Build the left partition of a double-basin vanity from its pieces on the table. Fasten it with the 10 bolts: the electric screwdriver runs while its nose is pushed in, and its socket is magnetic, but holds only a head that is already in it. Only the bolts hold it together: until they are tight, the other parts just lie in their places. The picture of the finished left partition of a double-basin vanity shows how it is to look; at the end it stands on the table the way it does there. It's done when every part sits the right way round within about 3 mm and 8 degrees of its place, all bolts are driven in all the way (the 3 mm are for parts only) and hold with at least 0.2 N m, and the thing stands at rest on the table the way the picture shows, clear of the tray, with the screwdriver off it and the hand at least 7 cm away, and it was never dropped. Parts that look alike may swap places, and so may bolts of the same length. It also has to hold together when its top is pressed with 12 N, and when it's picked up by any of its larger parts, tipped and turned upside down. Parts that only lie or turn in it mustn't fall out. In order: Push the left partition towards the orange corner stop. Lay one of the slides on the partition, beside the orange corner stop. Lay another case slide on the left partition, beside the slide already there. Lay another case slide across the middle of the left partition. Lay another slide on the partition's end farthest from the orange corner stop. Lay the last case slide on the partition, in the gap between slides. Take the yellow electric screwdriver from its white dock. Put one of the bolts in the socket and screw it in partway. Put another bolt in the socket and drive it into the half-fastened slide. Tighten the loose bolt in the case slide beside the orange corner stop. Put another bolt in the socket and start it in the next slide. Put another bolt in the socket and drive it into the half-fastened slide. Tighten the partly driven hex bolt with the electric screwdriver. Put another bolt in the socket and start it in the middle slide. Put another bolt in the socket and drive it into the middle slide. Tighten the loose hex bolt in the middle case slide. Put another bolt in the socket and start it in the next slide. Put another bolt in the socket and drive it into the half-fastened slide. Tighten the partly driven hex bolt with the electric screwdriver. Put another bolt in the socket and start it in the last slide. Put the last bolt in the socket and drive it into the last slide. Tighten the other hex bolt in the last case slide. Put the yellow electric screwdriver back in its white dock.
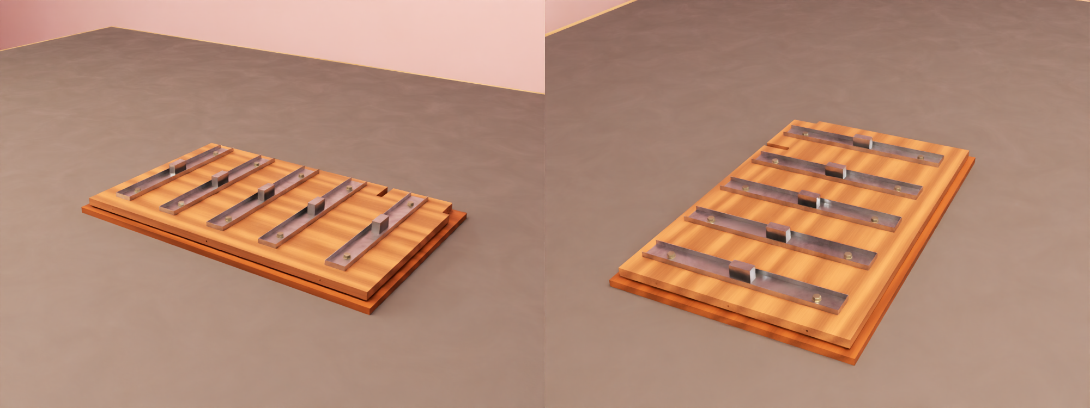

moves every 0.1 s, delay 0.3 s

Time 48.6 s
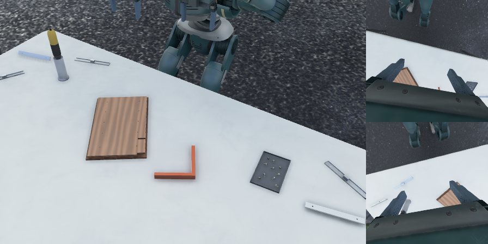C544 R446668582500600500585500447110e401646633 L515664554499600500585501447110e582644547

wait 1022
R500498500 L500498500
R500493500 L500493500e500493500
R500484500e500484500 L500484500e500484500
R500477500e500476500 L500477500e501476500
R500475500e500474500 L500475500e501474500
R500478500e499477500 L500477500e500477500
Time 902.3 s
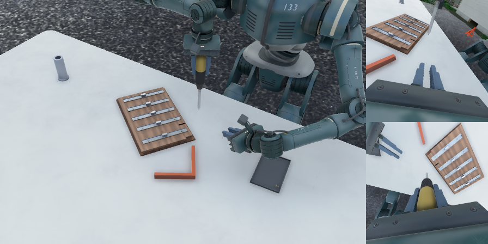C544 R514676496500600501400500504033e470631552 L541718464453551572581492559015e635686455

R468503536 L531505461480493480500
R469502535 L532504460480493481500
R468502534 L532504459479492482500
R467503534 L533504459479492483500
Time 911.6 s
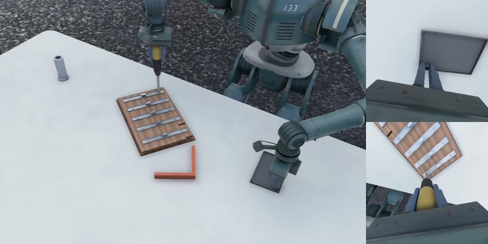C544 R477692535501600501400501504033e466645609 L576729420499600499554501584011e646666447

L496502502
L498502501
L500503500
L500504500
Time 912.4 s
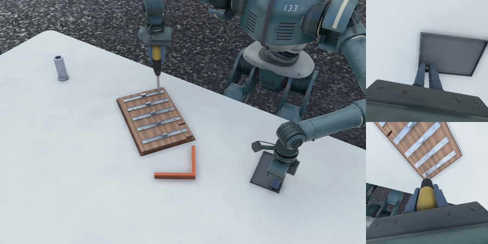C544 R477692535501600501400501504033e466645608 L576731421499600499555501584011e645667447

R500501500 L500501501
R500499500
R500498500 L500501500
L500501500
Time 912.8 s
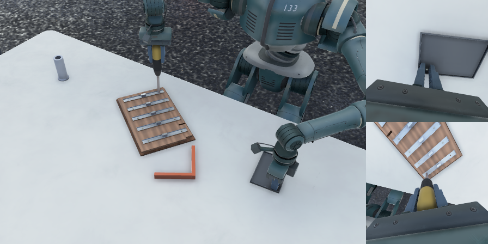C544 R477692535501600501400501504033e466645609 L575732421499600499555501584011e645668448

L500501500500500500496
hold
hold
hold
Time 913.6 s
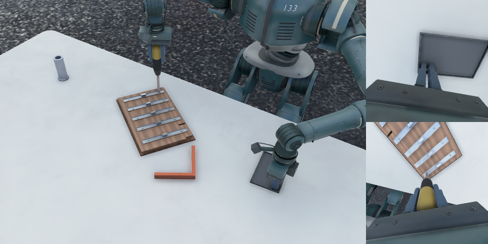C544 R477692536501600501400501504033e466645609 L575732421499600499555501584007e645668448

L500500500
L500499500
L499497500
L498494502
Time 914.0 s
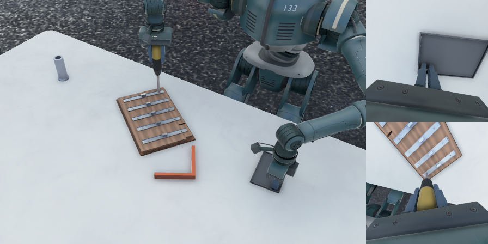C544 R477692536501600501400501504033e466645609 L575732421499600499555501584007e645668448

L495494504
L493497506e495496499
L492501507
L494504505
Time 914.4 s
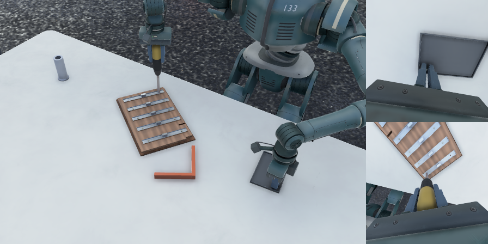C544 R477692535501600501400501504033e466645609 L575731421499600499555501584007e645667448

L497506503
L500505501
hold
hold
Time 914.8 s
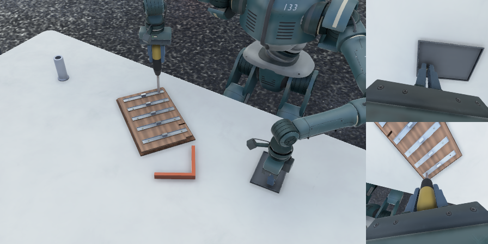C544 R477692535501600501400501504033e466645609 L572731424499600499555501584007e643667447

L500500500500500500504
hold
hold
hold
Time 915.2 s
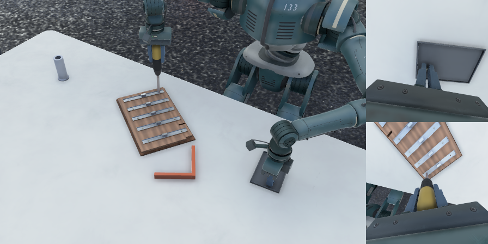C544 R477692535501600501400501504033e466645609 L572732424499600499555501584007e643667447

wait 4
L501500499
L502499498
L504499497
L506499496
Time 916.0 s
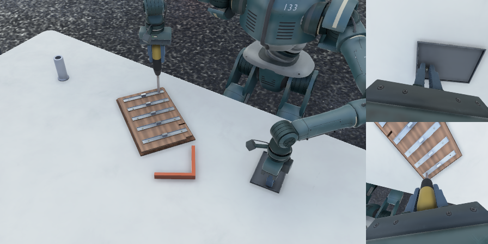C544 R477692535501600501400501504033e466645609 L572732424499600499555501584011e643667447

L507500496
L506500496
L504500497
hold
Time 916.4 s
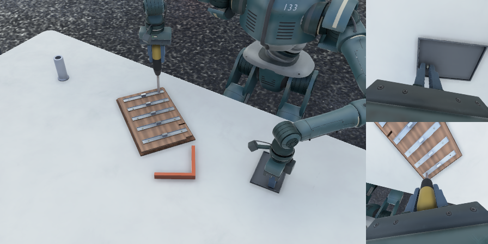C544 R477692535501600501400501504033e466645609 L574732422499600499555501584011e644667447

hold
hold
hold
hold
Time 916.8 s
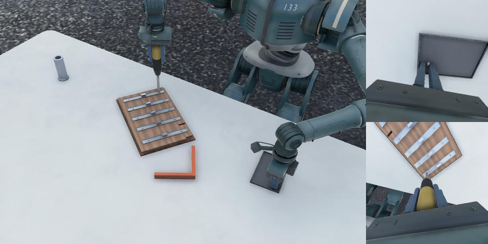C544 R477692535501600501400501504033e466645609 L575732421499600499555501584011e645667448

hold
hold
hold
hold
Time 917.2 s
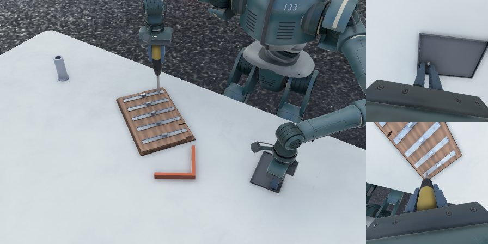C544 R477692535501600501400501504033e466645609 L575732421499600499555501584011e645667448

hold
hold
hold
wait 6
R500499500500499500500
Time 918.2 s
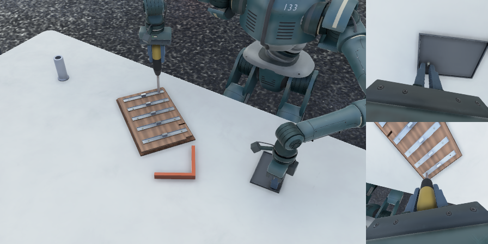C544 R477692535501600501400501504033e466645609 L575732421499600499555501584011e645667448

R500499500500498500500
R501498500500497500500
R501497500500497500500
R501497500500497500500
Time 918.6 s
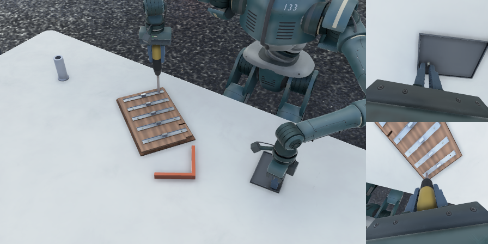C544 R477692535501600501400501504033e466645609 L575732421499600499555501584011e645667448

R500496500
R500496500500499500500
R500496500500499500500
hold
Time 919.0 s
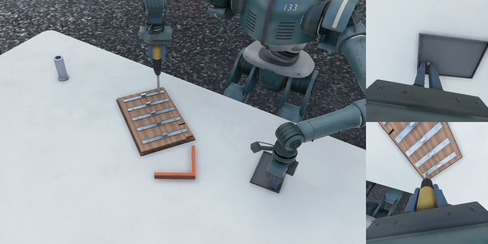C544 R477691535500600501400500499033e466645609 L575732421499600499555501584011e645667448

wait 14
L500501500
hold
L501502501
hold
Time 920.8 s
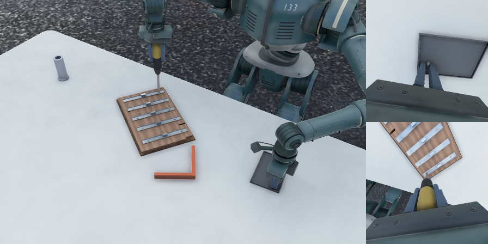C544 R477690535501600501400501498033e466644608 L575732421499600499555501584011e645667448

L501501500500500500490
hold
L500501499
hold
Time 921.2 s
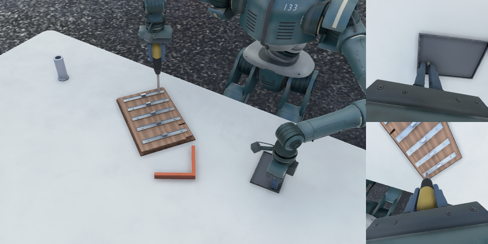C544 R477690535501600501400501498033e466644608 L575732421499600499555501584010e645667448

hold
hold
hold
hold
hold
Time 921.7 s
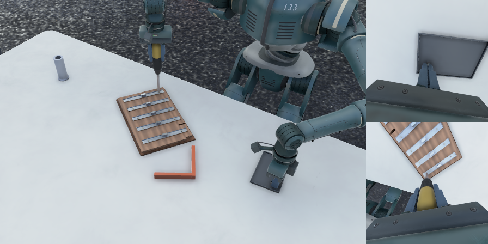C544 R477690536501600501400501498033e466644608 L575732422499600499555501584002e645667448

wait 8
R500498500 L500500500
R501494500 L500496500
R502488499 L498490501
R506481495 L494483507504502502500
R512477487 L489480515508503505500
R522478476500501500500e493487469 L481483526514505510500
R530482468 L474488535519507514500e497507501
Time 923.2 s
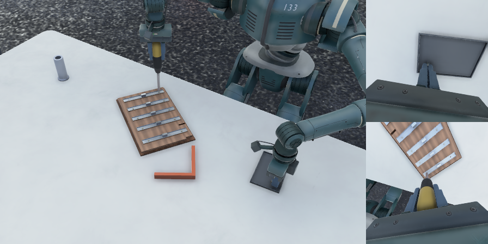C544 R478688535500600501400500499033e465644608 L575731422499600499555501584002e645666447

R534486464500501500500e494485452 L469492540522509516500
R535489463 L467493540522508517500
R535493464500501500500 L467496540521507518500
R534492464499502500500 L468495540520507519500
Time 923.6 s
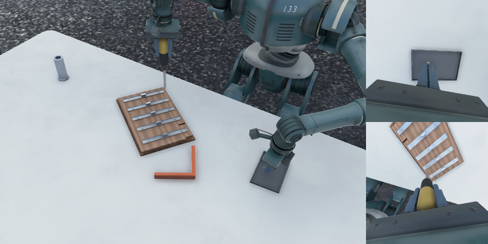C544 R486680527500600501400500499033e463639596 L568724432487598518561494579002e645667447

R535492464 L470494539520507519500
R535491465 L470493539520507519500
R535491464500501500500e515486452 L469493537520506520500
R535491464 L468494538519505520500
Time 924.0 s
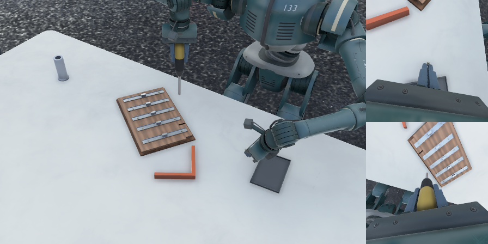C544 R500676512500600502400500501033e463634575 L554722448468582548572489568002e641674449

R534492465500501500500 L469494538518503520500
R533494467 L471494538517503519500
R528495471499501500500 L475495533513502515500
R522498477499501500500 L480497526508501510500
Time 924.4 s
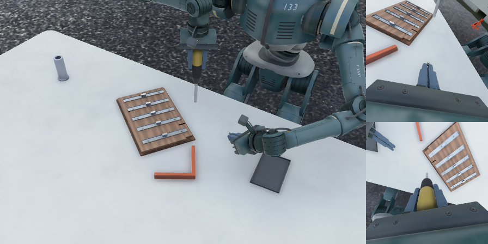C544 R515673497500600502400500502033e469629554 L541719464454554571581492558002e635684454

R512502486 L487499518
R505505493 L494500512501500501500
L498501506
hold
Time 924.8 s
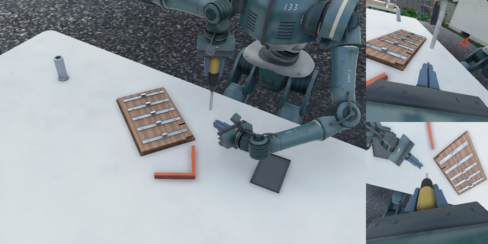C544 R527671485500600501400500504033e478627540 L530718478447529580584500555002e629694461

hold
hold
hold
hold
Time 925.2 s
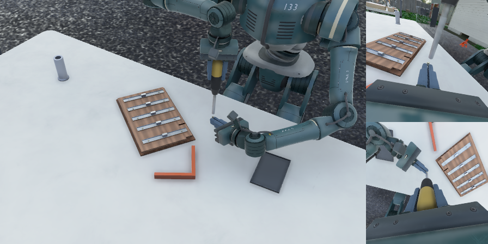C544 R528673483500600501400500504033e479628538 L528718481447527580584500555002e628695462

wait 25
R501501500
R501503499
R501504498
R500503497
R500503498 L500499500
R500502499
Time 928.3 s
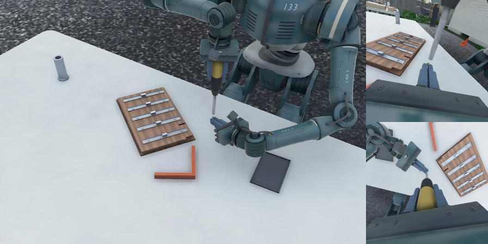C544 R528674482500600501400500504033e479628538 L528718481447527580584500555002e628695462

R500502500
R500502500
R500502500500494500500
R499501500500485500500
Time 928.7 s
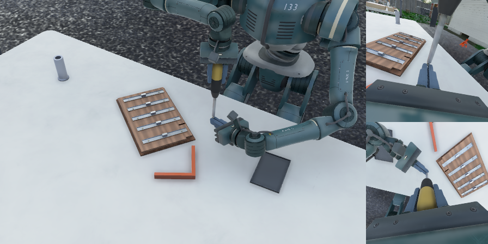C544 R528675482500600501400500504033e479629537 L528718481447527580584500555002e628695462

R499500500500470500500
R499500500500456500500
R499500500500447500500
R500501500500445500500e500504500
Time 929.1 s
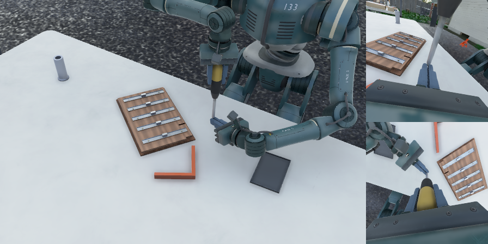C544 R528676482500600501401500489033e479630537 L528718481447528580583500555002e628695462

R500501500500444500500
R500500500500445500500
R500500500500474500500 L500498500501500501500
R500501501500514499500
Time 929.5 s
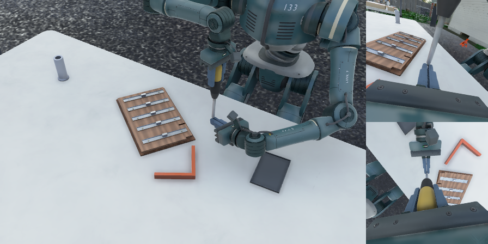C544 R528677481500600501434501425033e479632537 L528718481447528580583500555002e628695462

R500501501500540500500
R500500501500548500500
R501501500500549500500
R501501500500548500500
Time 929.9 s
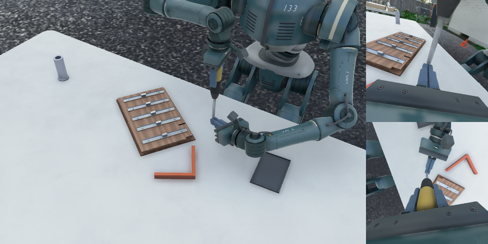C544 R528676481500600501448501415033e479633537 L528718481447527580584500555001e628696462

R501501500500547500500
R501501501500545500500e500492502
R501500501500532499500
hold
